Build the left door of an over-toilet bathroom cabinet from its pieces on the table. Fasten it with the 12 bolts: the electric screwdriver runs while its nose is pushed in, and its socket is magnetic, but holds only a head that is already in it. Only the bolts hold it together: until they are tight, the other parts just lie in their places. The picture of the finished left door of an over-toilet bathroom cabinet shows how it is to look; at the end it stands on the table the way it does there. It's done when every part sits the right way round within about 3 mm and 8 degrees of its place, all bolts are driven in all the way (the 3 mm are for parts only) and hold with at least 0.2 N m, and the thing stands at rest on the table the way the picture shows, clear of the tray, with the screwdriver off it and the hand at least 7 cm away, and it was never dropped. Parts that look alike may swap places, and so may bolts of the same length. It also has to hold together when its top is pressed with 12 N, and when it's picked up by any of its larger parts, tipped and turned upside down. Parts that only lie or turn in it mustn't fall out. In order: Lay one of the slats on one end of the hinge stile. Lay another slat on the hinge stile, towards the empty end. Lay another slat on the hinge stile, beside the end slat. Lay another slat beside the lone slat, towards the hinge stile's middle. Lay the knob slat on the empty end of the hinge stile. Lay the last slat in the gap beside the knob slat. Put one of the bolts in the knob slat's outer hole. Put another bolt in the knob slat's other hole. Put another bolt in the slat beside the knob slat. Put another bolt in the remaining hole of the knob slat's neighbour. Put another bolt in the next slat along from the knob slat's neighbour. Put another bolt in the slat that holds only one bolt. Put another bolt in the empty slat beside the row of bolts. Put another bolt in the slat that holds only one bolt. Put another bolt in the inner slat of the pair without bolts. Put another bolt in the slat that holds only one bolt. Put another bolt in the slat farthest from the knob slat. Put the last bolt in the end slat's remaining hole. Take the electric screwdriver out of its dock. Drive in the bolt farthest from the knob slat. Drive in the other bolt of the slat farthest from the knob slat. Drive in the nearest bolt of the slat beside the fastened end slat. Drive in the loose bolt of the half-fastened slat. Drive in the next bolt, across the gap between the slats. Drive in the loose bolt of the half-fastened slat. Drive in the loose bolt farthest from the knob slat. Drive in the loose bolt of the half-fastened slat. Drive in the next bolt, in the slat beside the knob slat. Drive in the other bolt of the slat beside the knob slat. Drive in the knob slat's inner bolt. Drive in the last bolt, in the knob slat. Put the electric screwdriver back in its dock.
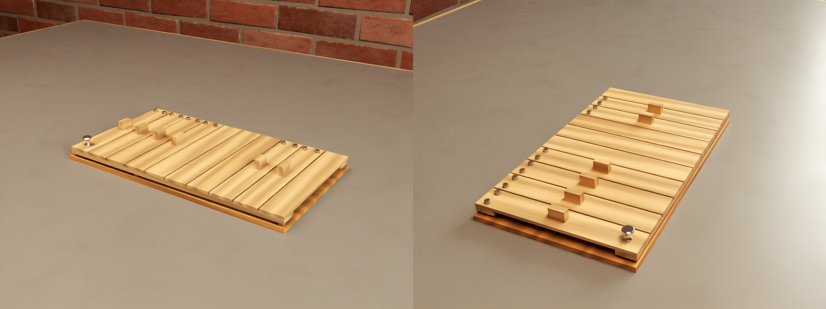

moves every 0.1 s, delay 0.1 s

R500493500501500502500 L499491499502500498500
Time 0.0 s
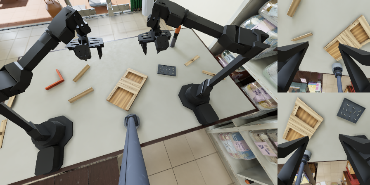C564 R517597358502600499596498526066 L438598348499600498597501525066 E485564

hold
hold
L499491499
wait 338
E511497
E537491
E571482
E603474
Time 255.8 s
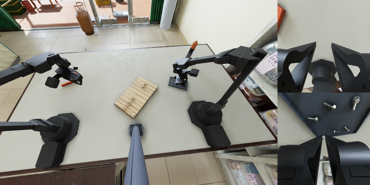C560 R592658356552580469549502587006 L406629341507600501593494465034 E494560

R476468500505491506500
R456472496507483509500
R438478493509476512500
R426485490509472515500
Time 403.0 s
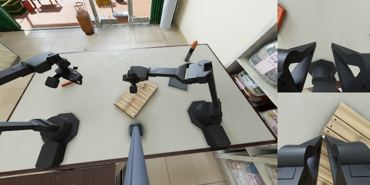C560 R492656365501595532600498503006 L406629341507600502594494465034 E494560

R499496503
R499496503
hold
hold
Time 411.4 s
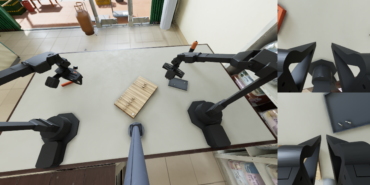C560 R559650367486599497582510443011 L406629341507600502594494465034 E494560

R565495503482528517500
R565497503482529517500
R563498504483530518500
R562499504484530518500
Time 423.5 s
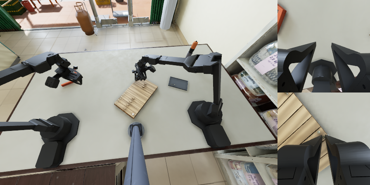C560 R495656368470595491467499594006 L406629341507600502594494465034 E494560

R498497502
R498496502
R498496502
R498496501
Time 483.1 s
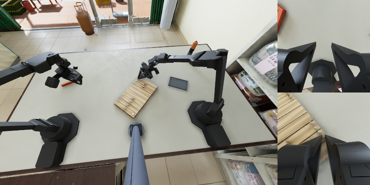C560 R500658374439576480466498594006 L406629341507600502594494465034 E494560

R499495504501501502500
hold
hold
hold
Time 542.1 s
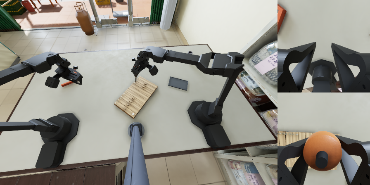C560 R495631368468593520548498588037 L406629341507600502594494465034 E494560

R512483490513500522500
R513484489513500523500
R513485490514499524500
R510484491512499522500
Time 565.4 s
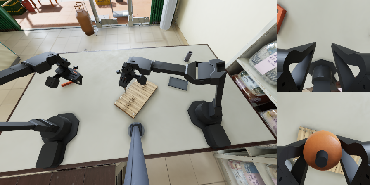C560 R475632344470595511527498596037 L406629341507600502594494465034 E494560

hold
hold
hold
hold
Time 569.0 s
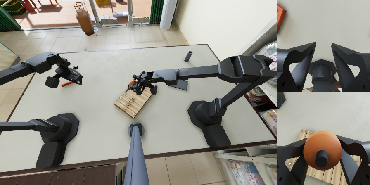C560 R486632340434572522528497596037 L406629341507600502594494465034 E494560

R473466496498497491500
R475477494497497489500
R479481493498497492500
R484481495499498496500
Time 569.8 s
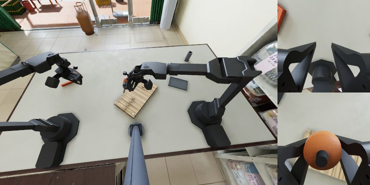C560 R479627338448584516525497597037 L406629341507600502594494465034 E494560

R493482499
hold
hold
R493482500
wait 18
R494482500
R497482501
R500483503502500505500
R501491503501500504500
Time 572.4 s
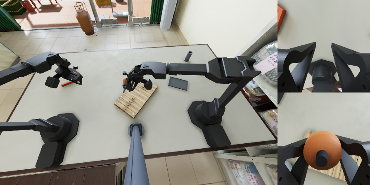C560 R479627338448584516525497597037 L406629341507600502594494465034 E494560

R501499504501500503500
R499498504
R497495504
R496493504
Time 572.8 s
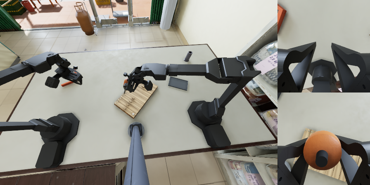C560 R480630338448584516525497597037 L406629341507600502594494465034 E494560

R496491504
R493487504501500502500
R489484506501500501500
R485484507499501497500
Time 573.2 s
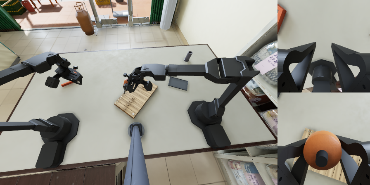C560 R479630338449584516525497597037 L406629341507600502594494465034 E494560

R482485508498501492500
R481488509497501488500
R482492509496501486500
R486496508497500488500
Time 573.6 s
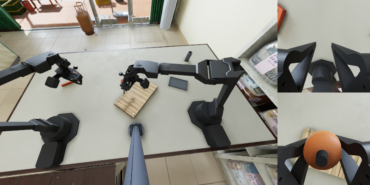C560 R476630339460591513525498597037 L406629341507600502594494465034 E494560

R491500506498500491500
R495503505499500495500
R499504504
R501506503499500498500
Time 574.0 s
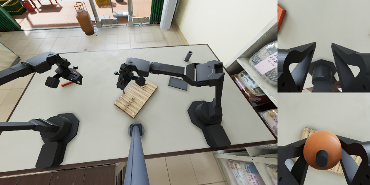C560 R473631340470595510525498597037 L406629341507600502594494465034 E494560

R503509502
R504509502499500498500
R504509502
hold
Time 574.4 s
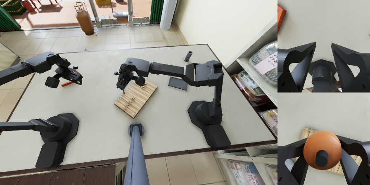C560 R473631340470595510525498597037 L406629341507600502594494465034 E494560

hold
hold
hold
hold
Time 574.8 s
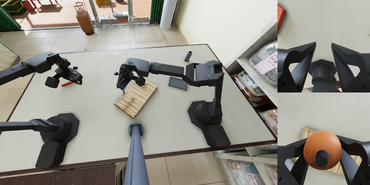C560 R473632340470595510525498597037 L406629341507600502594494465034 E494560

hold
hold
hold
hold
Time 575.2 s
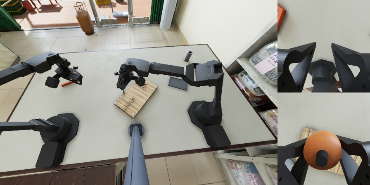C560 R473632340470595510525498597037 L406629341507600502594494465034 E494560

hold
hold
hold
hold
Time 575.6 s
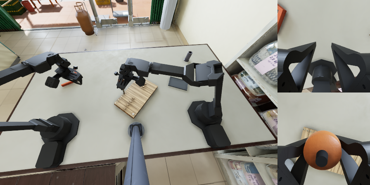C560 R473632340470595510525498597037 L406629341507600502594494465034 E494560

hold
hold
hold
hold
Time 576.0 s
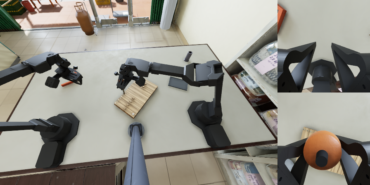C560 R473632340470595510525498597037 L406629341507600502594494465034 E494560

hold
hold
hold
hold
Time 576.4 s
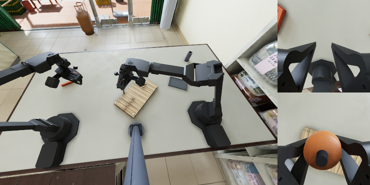C560 R473632340470595510525498597037 L406629341507600502594494465034 E494560

hold
hold
hold
hold
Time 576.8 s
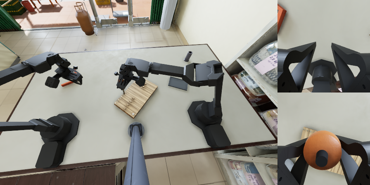C560 R473632340470595510525498597037 L406629341507600502594494465034 E494560

hold
hold
hold
hold
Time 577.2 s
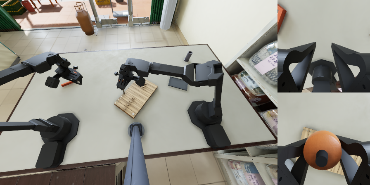C560 R473632340470595509525498597037 L406629341507600502594494465034 E494560

hold
hold
hold
hold
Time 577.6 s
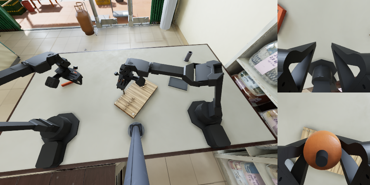C560 R473632340470595509525498597037 L406629341507600502594494465034 E494560

hold
hold
hold
hold
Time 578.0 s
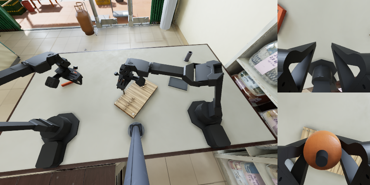C560 R473632340470595509524498597037 L406629341507600502594494465034 E494560

hold
hold
hold
hold
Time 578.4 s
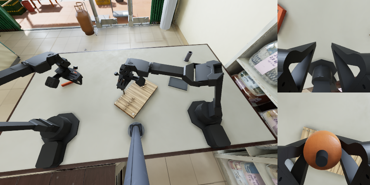C560 R473632340470595509524498597037 L406629341507600502594494465034 E494560

hold
hold
hold
hold
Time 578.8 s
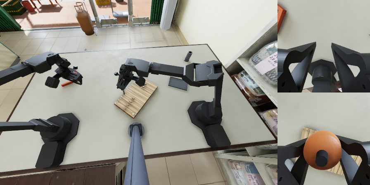C560 R473632340470595509524498597037 L406629341507600502594494465034 E494560

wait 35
R504499501501501501500
R506485498503501508500
R509475495505501516500
R512475495506501520500
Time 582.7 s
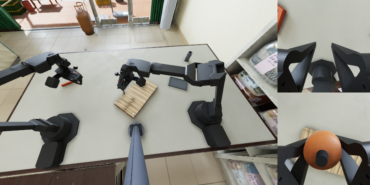C560 R474632340467594511524498597037 L406629341507600502594494465034 E494560

R513478494506500523500
R514479494506500525500
R515481494507500526500
R515482494507500527500
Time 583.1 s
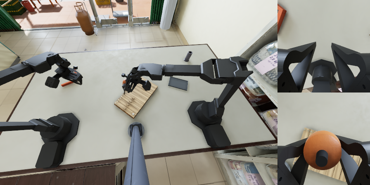C560 R479632338450585515525497597037 L406629341507600502594494465034 E494560

R513481494507500526500
R509478495506499521500
R502473497
R495463499
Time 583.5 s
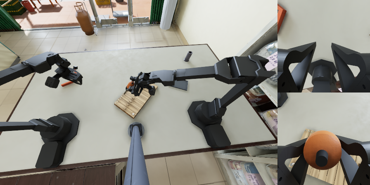C560 R484633337435573520525497597037 L406629341507600502594494465034 E494560

R488458500502499505500
R479460499499498497500
R473463497498498492500
R474474495497497490500
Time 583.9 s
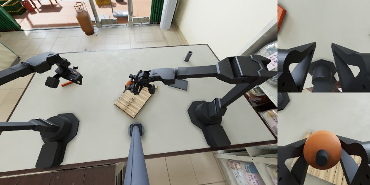C560 R482628337436574519525496597037 L406629341507600502594494465034 E494560

R480480494498498492500
R485480495499498496500
R488480497500499499500
hold
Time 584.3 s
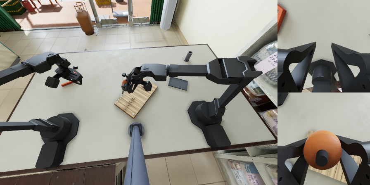C560 R477627336446583515523497597037 L406629341507600502594494465034 E494560

R492482499501499503500
hold
hold
hold
R493481500
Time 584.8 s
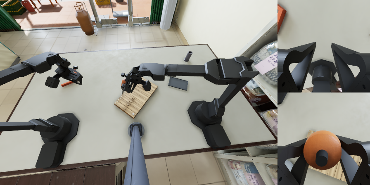C560 R477627335448584515523497597037 L406629341507600502594494465034 E494560

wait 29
R494482500
R497482502501500505500
R501483503
R502490504501501505500
R502498505501501503500
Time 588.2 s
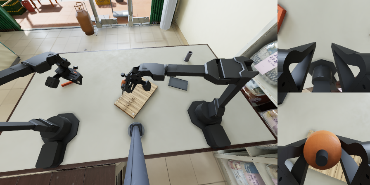C560 R477627335448584514523497597037 L406629341507600502594494465034 E494560

R500496505
R498493505
R497492504
R496490504500501503500
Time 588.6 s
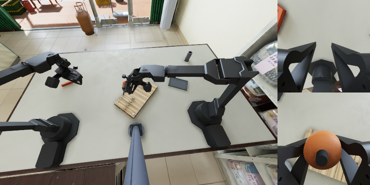C560 R478630336448584515523497597037 L406629341507600502594494465034 E494560

R493487505
R489484505500501502500
R485483507500500498500
R482484508499500493500
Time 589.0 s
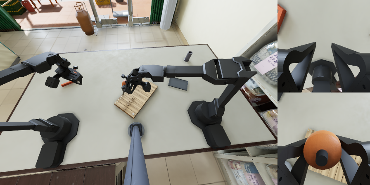C560 R477630336449585514523497597037 L406629341507600502594494465034 E494560

R482487508497500488500
R482491508497500486500
R486496507497500487500
R491500506498501490500
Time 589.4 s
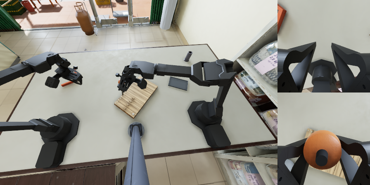C560 R472630337463592511523498597037 L406629341507600502594494465034 E494560

R496502505499500494500
R499503505499500497500
R502506504500500498500
R504509503499500497500
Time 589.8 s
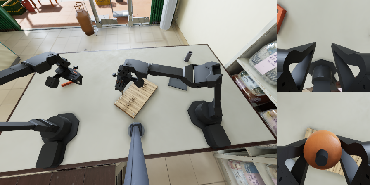C560 R471631337469595509522498597037 L406629341507600502594494465034 E494560

R504510503
hold
hold
hold
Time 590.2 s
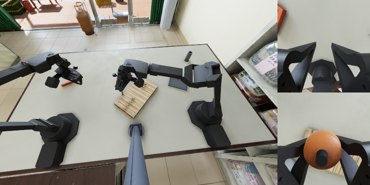C560 R471631337469595509522498597037 L406629341507600502594494465034 E494560

hold
hold
hold
hold
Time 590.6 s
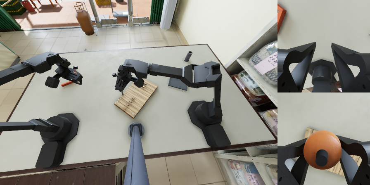C560 R471631337469595509522498597037 L406629341507600502594494465034 E494560

hold
hold
hold
hold
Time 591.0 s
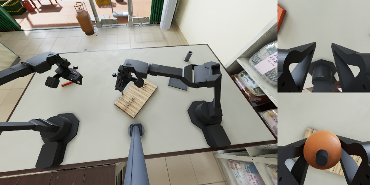C560 R471632337469595509522498597037 L406629341507600502594494465034 E494560

hold
hold
hold
hold
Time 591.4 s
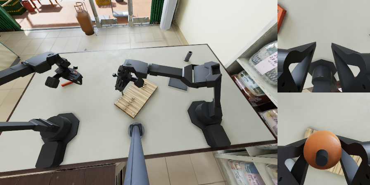C560 R471632337469595509522498597037 L406629341507600502594494465034 E494560

hold
hold
hold
hold
